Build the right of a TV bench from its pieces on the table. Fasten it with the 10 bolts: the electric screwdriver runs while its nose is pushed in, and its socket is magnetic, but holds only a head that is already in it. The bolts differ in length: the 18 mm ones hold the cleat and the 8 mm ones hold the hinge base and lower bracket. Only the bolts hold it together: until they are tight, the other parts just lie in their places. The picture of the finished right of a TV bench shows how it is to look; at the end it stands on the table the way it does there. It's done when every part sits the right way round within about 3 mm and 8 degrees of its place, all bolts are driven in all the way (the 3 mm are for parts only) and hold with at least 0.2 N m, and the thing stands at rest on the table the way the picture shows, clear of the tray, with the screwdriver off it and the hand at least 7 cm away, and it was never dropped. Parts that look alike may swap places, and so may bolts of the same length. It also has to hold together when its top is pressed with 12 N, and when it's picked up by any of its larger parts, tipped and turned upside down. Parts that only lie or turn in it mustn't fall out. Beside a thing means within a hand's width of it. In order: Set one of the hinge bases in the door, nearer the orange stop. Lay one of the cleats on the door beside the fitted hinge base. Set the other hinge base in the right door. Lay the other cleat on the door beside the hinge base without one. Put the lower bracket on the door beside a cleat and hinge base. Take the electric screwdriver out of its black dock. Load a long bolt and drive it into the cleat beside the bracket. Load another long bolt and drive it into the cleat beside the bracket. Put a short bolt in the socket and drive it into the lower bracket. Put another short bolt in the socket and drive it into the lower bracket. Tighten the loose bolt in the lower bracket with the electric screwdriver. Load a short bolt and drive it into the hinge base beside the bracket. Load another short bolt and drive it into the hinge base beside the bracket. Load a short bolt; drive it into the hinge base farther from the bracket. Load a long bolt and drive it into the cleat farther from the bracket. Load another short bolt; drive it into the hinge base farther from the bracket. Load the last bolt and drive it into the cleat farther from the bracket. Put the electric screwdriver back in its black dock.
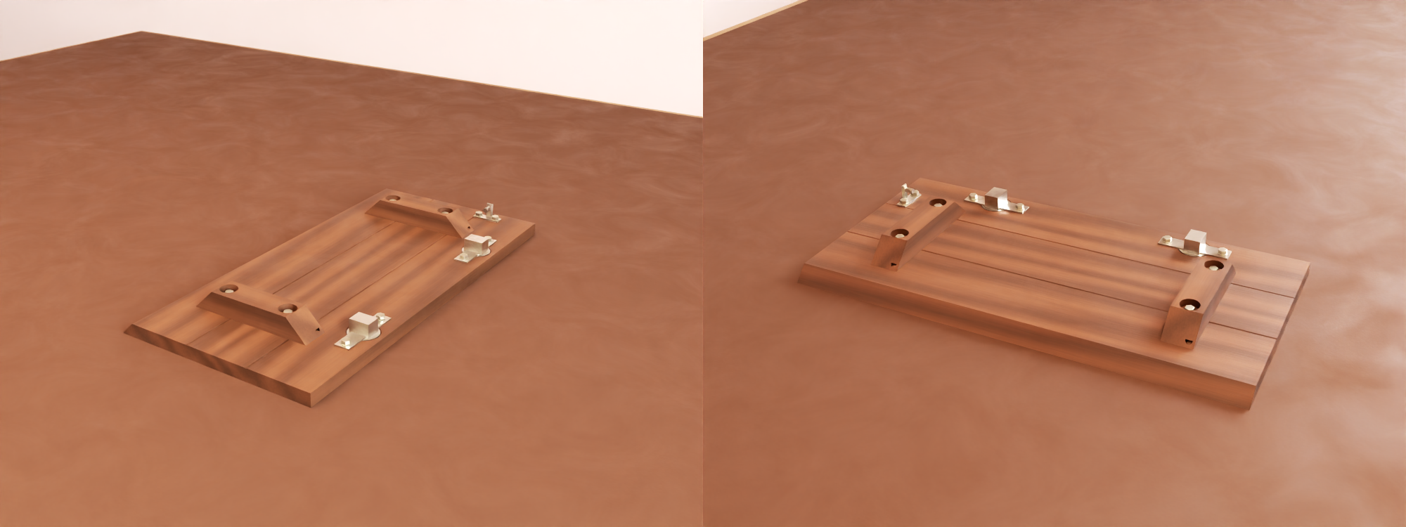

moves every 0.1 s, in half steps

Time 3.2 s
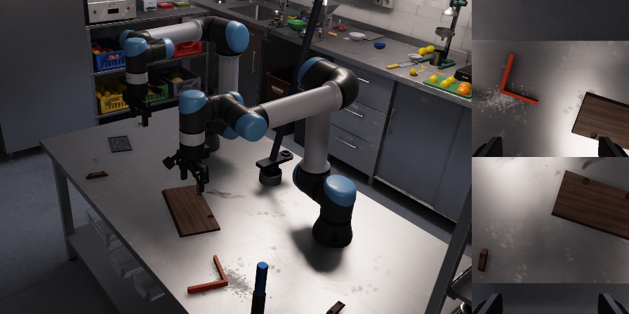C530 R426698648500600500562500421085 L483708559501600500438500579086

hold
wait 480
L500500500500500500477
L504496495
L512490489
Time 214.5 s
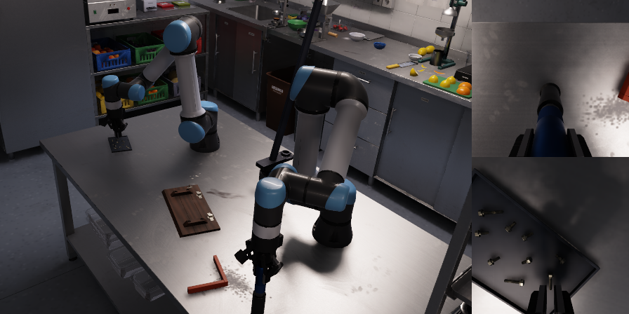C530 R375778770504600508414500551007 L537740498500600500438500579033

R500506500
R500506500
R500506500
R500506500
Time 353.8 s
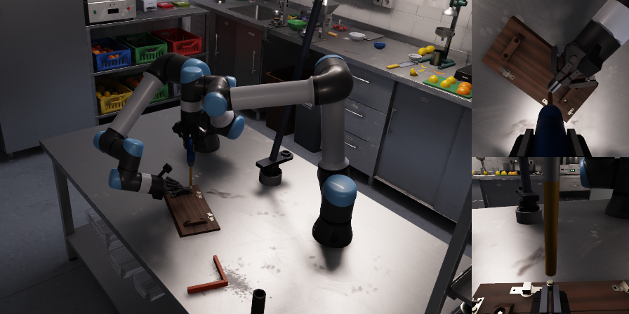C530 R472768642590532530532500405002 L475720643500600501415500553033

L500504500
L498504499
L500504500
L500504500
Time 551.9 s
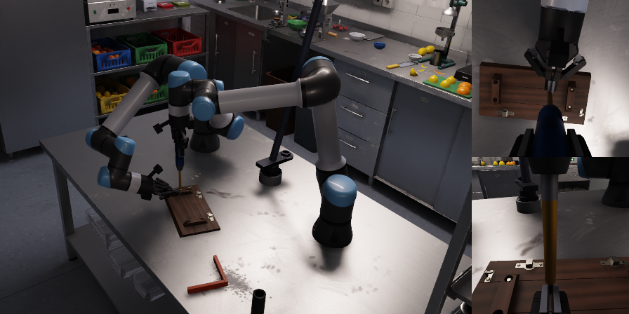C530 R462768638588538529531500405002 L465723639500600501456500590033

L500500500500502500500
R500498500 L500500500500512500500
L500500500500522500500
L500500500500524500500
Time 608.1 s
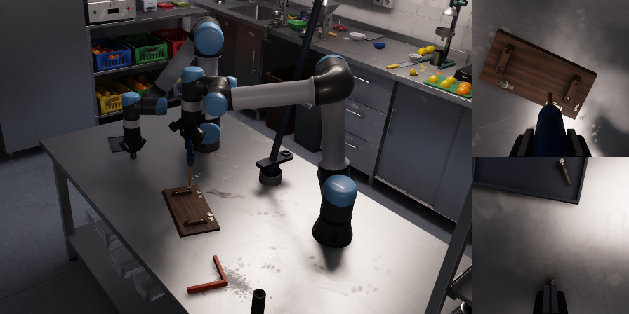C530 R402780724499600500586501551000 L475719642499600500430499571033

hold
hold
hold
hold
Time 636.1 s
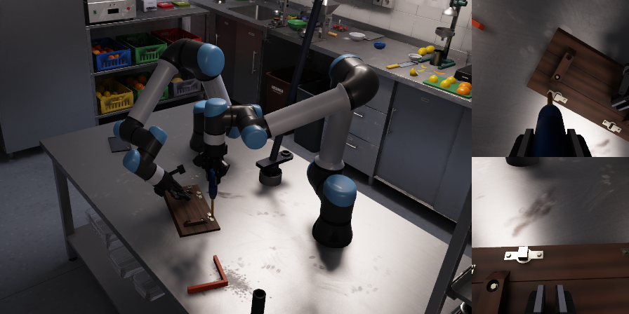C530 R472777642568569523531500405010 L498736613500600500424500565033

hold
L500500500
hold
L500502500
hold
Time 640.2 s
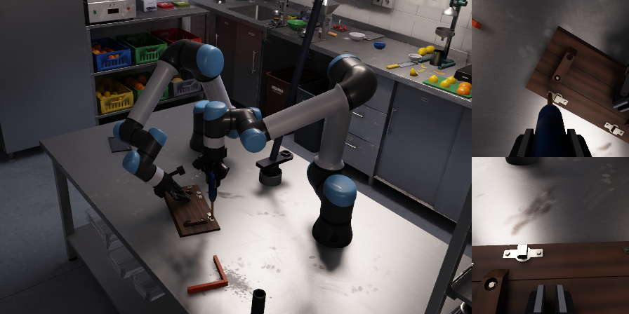C530 R472778642569569523531500405010 L498739613500600500424500565033

R500508500 L502510501
hold
R500506500 L500508500
hold
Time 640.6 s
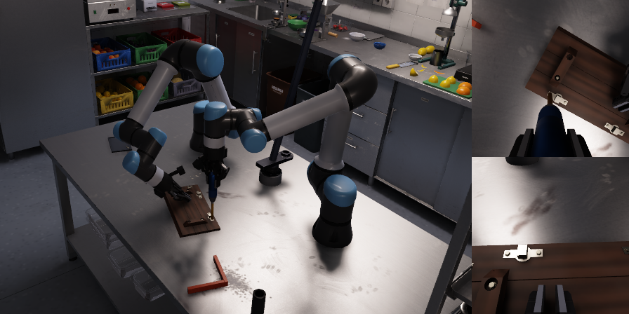C530 R472778642569569523531500405010 L498739614500600500424500565033

hold
hold
R500508500
L500510500
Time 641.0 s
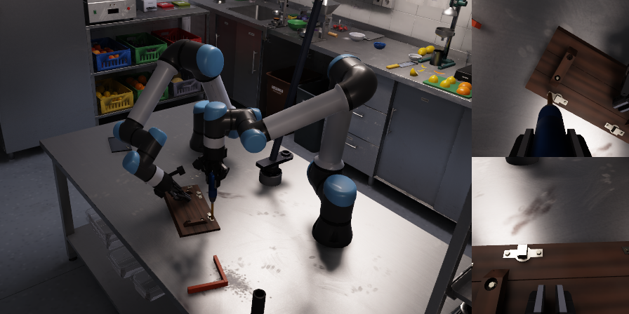C530 R472778642569569523531500405010 L498739613500600500424500565033

R500506500
hold
hold
R500508500
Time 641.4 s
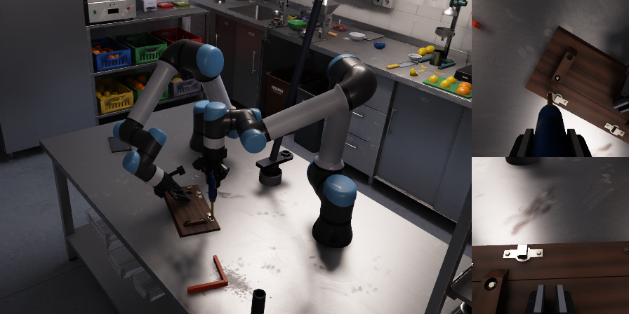C530 R472778642569569523531500405010 L498740613500600500424500565033

hold
R500506500
hold
hold
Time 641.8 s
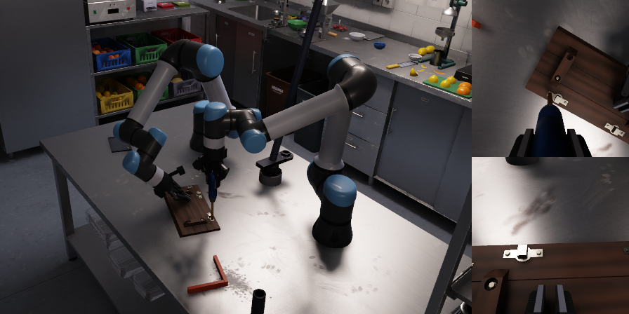C530 R472778642569569523531500405010 L498740613500600500424500565033

hold
R500508500
L500510500
hold
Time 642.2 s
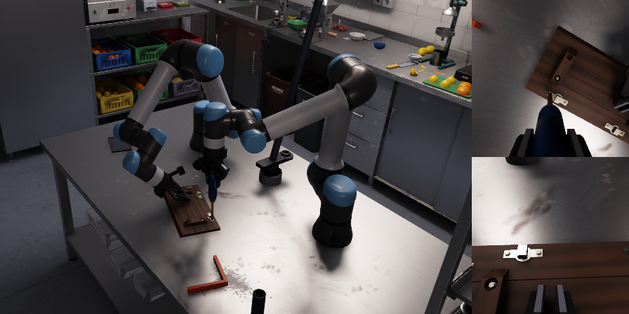C530 R472778642569569523531500405010 L498740613500600500424500565033

R500506500
hold
hold
hold
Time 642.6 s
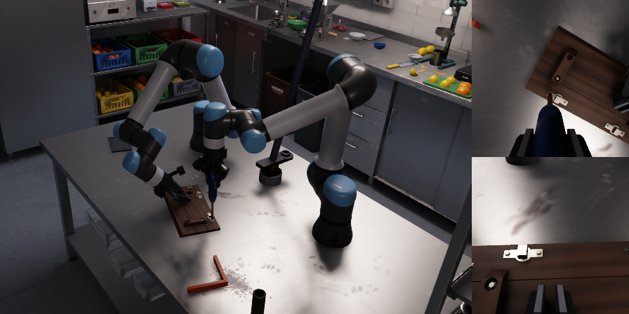C530 R472778642569569523531500405010 L498740613500600500424500565033

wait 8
L500506500
L500500500
L500494500
L500492500
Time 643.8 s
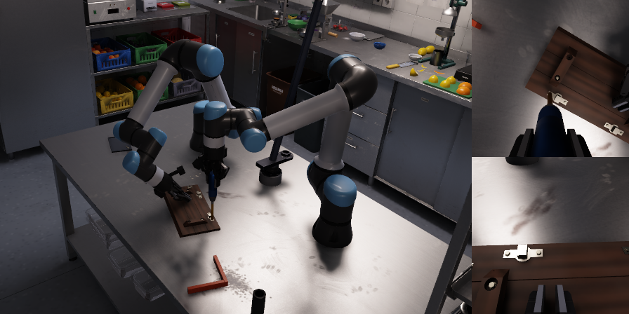C530 R472778642569569523531500405010 L498739613500600500424500565033

L500488500
L497478500
L498474499
L497476497
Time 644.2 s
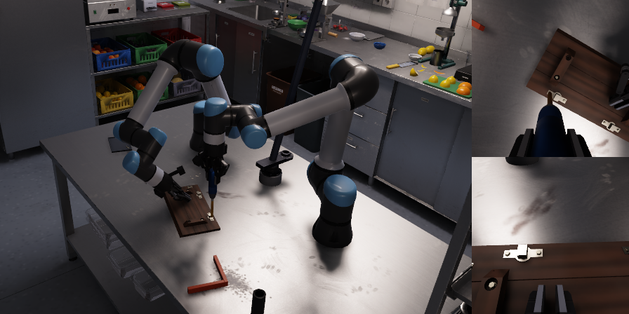C530 R472778642569569523531500405010 L498735613500600500424500565033

L495478496
hold
L500494500
L500498500
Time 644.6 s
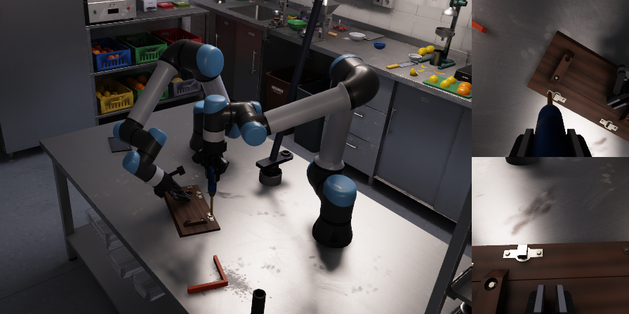C530 R472778642569569523531500405010 L497733613500600500424500565033

hold
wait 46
R500504500 L499498502
R500492500 L492494506
R496478505497498503500 L480490514
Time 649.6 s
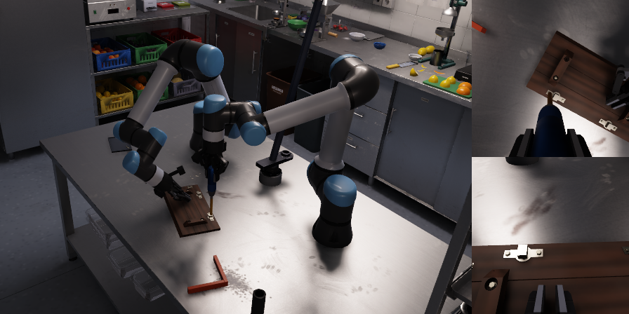C530 R472777642569569523531500405010 L496733614500600500424500565033

R481468526487490502500 L461482524
R464468548479480503500 L445478537
R451476566472472505500 L430474545
R442484580465466507500 L418470553
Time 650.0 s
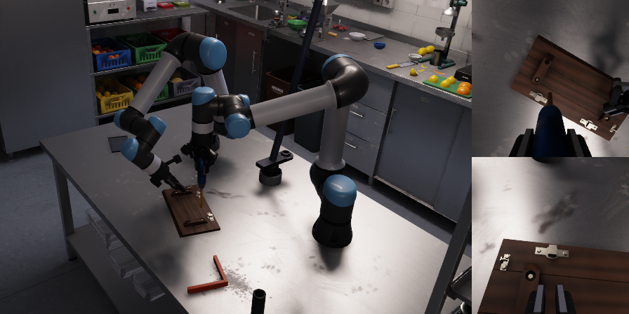C530 R465771651564574521544487411010 L485728621500600500424501565033

R438488584465462507500 L416468555500500503500
R438488584469462508500 L420468553
R437488583468460510500 L427472548
R438488584471458509500 L439478540
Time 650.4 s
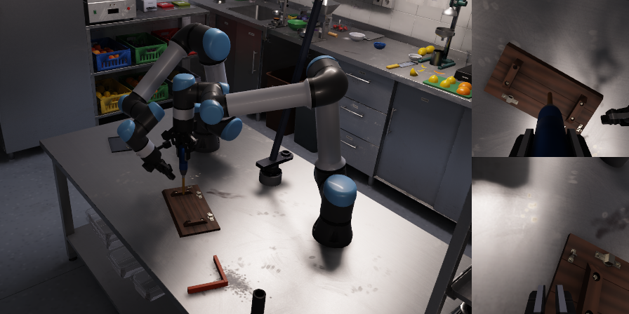C530 R451768669554582517567469433010 L467722632500600499424500565033

R440486583472458511500 L459484526
R438488584472458511500 L476490516
R438490584475456510500 L489494507
R438492584477456512500
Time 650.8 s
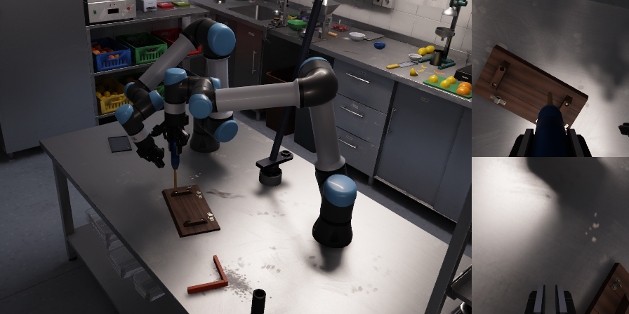C530 R439766685545588514584463460010 L461719636499600499424500565033

R436494584477456512500
R434500586478454513500 L500498500499500502500
R436504584481452513500
R438506584481454513500
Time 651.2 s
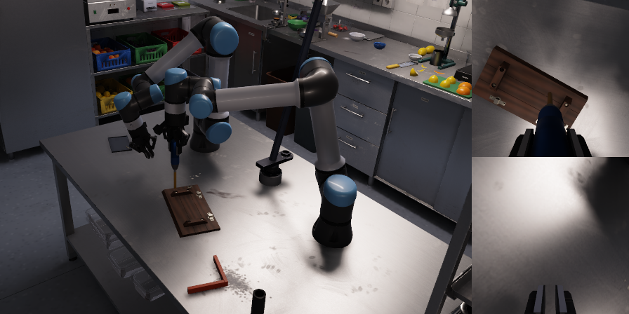C530 R423766706532594510595467502010 L461719636499600499424500565033

R436508584483454514500
R437510583484452515500
R437512583485452514500
R437512583487452515500
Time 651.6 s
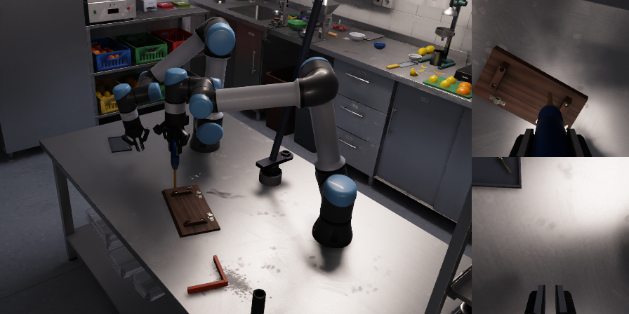C530 R409768724520598505590479538010 L461719636498600499424499565033

R436512584489452516500
R435512582490452518500
R433514585493452518500
R440516580494454516500
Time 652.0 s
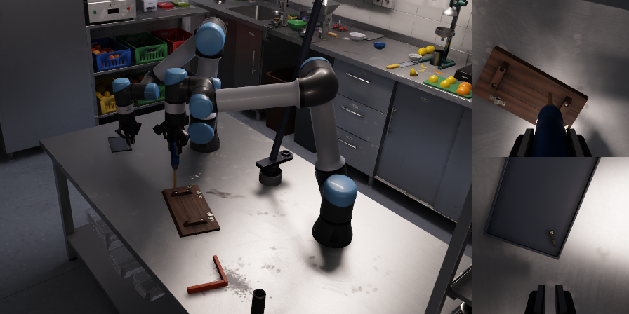C530 R397770739509600502575492566010 L461719636498600499424499565033

R454522563495464515500
R469528539498476511500
R483528520500488506500
R495522506
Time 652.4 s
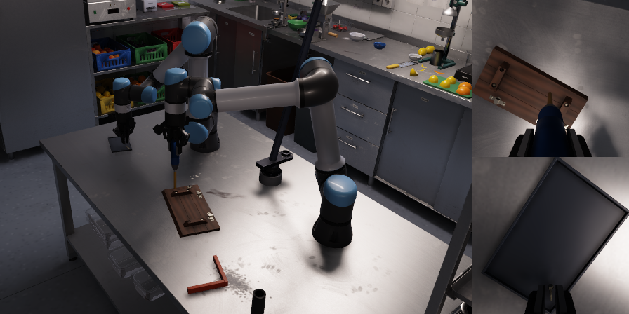C530 R388775751501600500558500582010 L461719636499600499424499565033

R500512500
hold
hold
hold
hold
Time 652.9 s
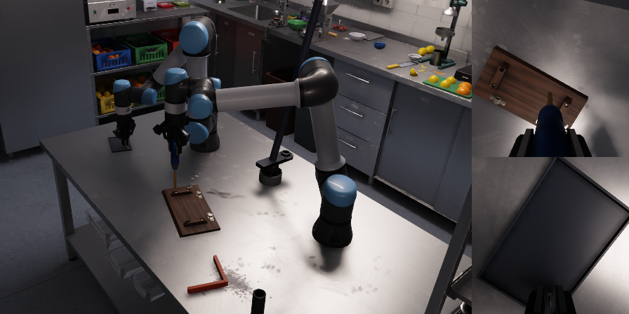C530 R388777751500600500557500582010 L461719636499600499424500565033

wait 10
R499500502
R499500502499500502500
R499500502
hold
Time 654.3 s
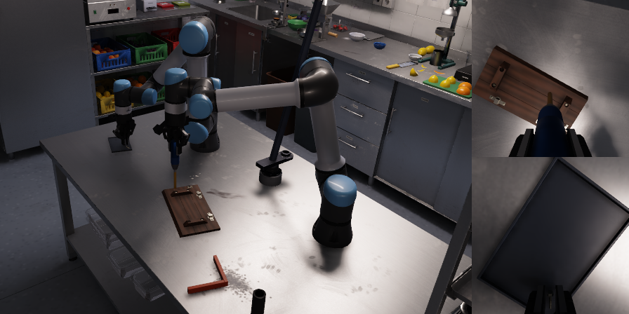C530 R388777752500600500557501582010 L461719636499600499424500565033

R500502500
R500504500
R500506500
R500506500
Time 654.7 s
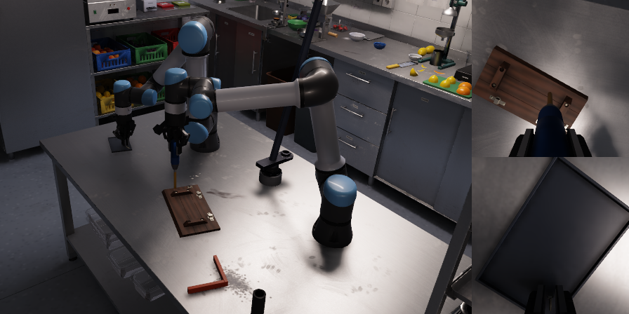C530 R388778752500600500557501582010 L461719636499600499424500565033

R500506500
R500506500
R500506500
R500504500
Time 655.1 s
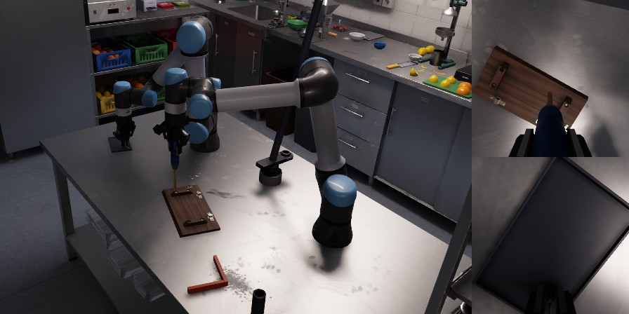C530 R388779752500600500557501582010 L461719636499600499424500565033

R500504500
R500504500
hold
R500502500
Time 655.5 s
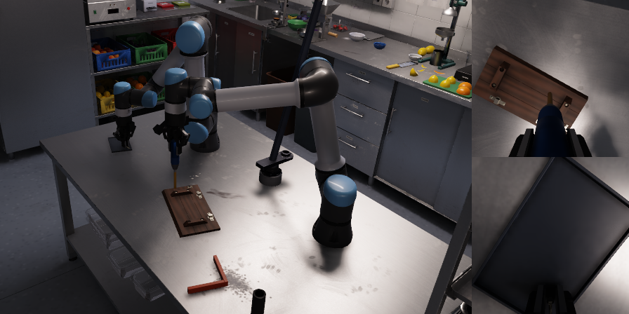C530 R388780752500600500557501582010 L461719636499600499424500565033

R500502500
R500504500
hold
R500500500
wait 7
R500500500500500500490
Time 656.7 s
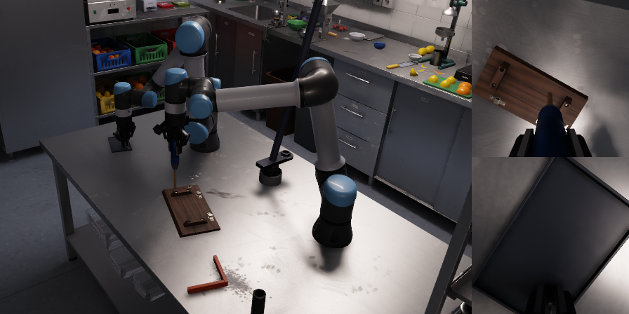C530 R387780752500600500557501582010 L461719636499600499424500565033

hold
hold
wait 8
R493498502
R488498505
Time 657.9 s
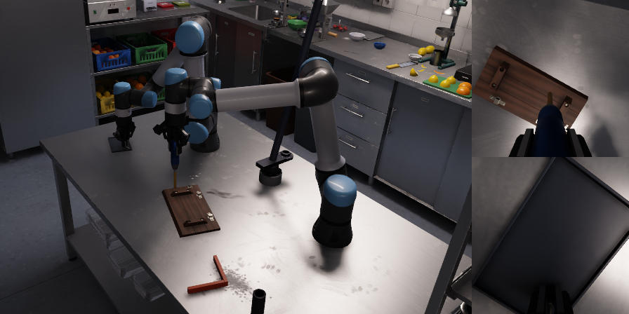C530 R387780752500600500557501582006 L461719636499600499424500565033

R486498504
R486500504
R486500504
R489500504
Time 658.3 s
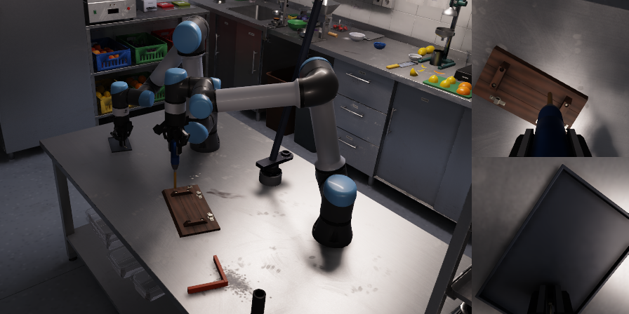C530 R384780753500600500557500582006 L461719636499600499424500565033

R493500502
R499502502500500500515
R500502500500500500504
hold
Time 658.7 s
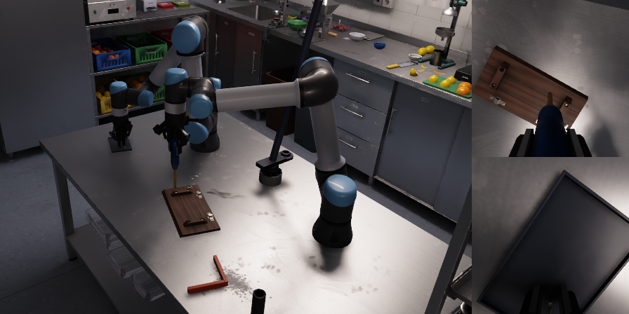C530 R383780753500600500557500582017 L461719636499600499424500565033

R505498497
R512498492
R513498490
R513500490
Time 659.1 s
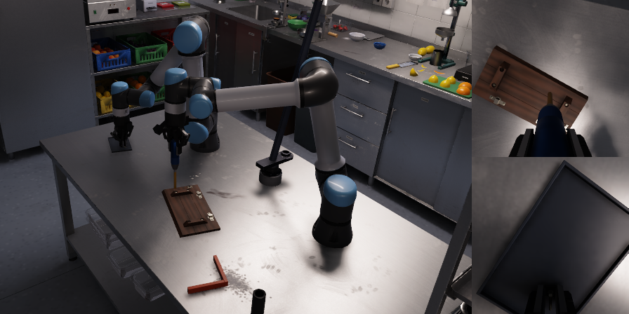C530 R385780752500600500557501582010 L461719636499600499424500565033

R513500490
R513500490
R507502495
R501502498
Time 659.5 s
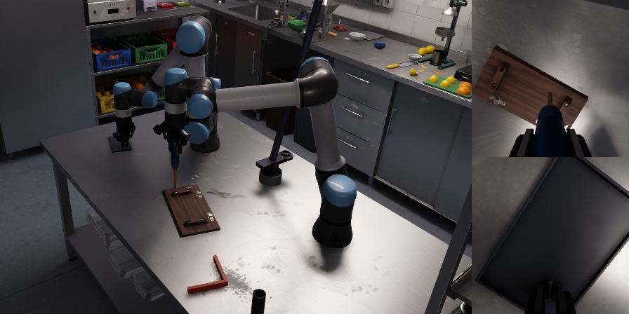C530 R387780750500600500557501582010 L461719636499600499424500565033

hold
hold
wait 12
R500500500500500500490
hold
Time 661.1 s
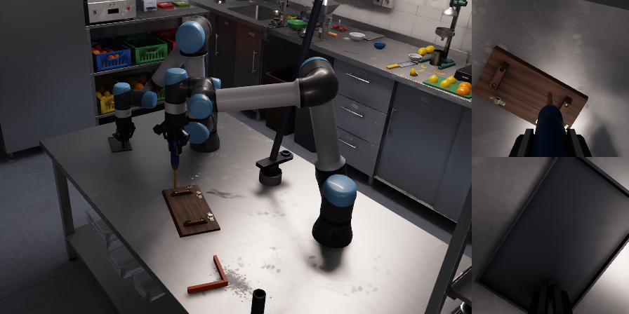C530 R387780750500600500557500582002 L461719636499600499424500565033

hold
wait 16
R500494500
R500482500
R505472488501508496500
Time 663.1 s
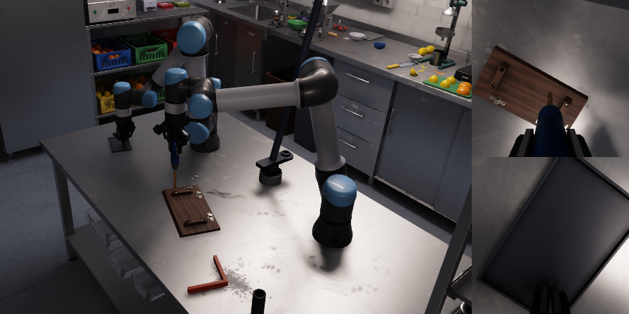C530 R388779750500600500557501582002 L461719636499600499424500565033

R519472466500522487500
R534480442501538477500
R545490420505550470500
R551496409506556466500
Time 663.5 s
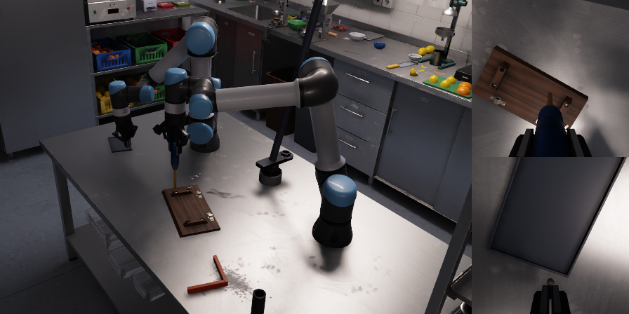C530 R394774738514599500576489564002 L461719636499600499424500565033

R552498408510558464500
R552498408513558464500
R553498411516554463500
R552498408521554463500
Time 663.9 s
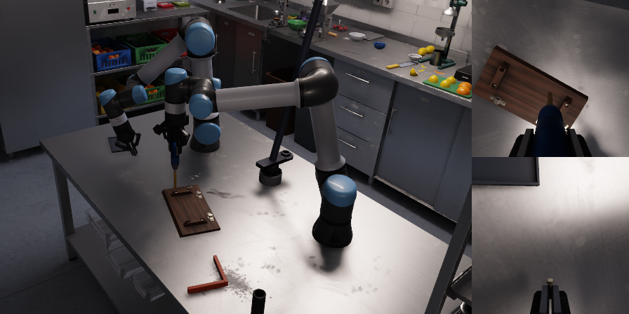C530 R406774719538592500589463525002 L461719636499600499424500565033

R552498408524552463500
R554498406527552462500
R551498409528550464500
R553498411531548464500
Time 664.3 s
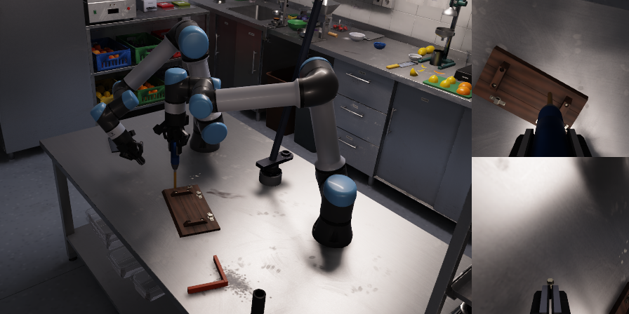C530 R416773701558581500581442487002 L461719636499600499424500565033

R552498408537544463500
R552496405540542463500
R552498405542540463500
R551498407542538463500
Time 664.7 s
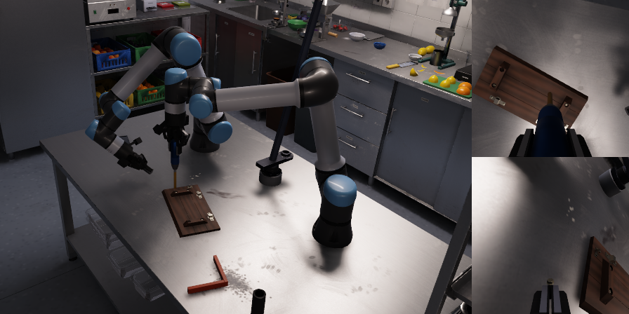C530 R429772679579562500550436442002 L461719636499600499424500565033

R552498408545536462500
R551498409548532462500
R552500408551528462500
R550500408551526462500
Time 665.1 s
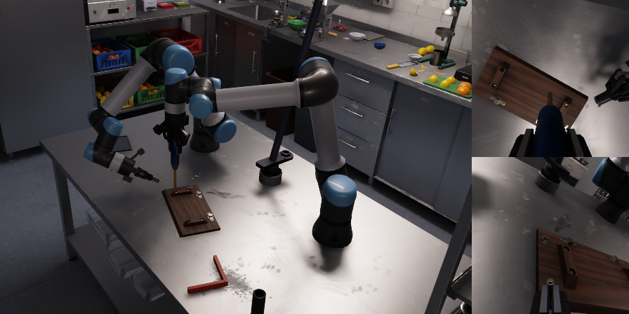C530 R439771662590543499522451416002 L461719636499600499424500565033

R550498408554522462500
R551496412552518463500
R552496421547514467500
R549496439536510473500
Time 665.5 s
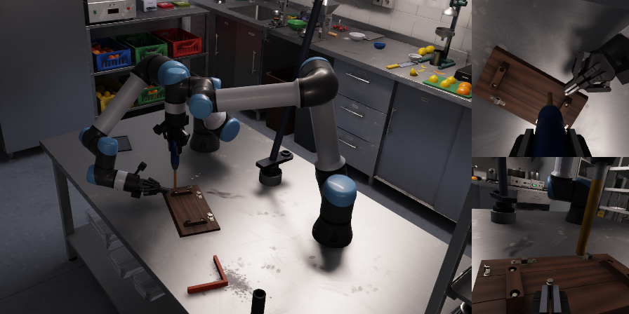C530 R452770641599517498500490401002 L461719636499600499424500565033

R541494467519506484500
R529494488
R514496499
hold
